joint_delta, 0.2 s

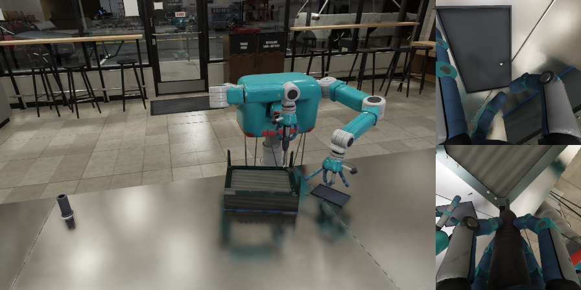R joints 100 44 -71 107 106 -92 -79, 394 -84 245, -2 0 -100, -96 29 2, 25, tips 0 -19 122, 18 0 122, 0 19 122, -19 0 122. L joints 84 34 -83 79 -87 65 50, 528 63 70, 5 -22 -97, 98 -16 9, 10, tips 0 11 111, 94 0 110, 0 -12 111, -92 0 113. Torso joints 387. Base. Camera 1484 -544 793, -89 12 -45, 15 99 -3

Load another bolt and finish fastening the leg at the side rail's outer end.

R500500500500500500499485t500526483i467496476m498466475r535496474 L516464478464489526656498t500499500i503500498r496500497 B500500500
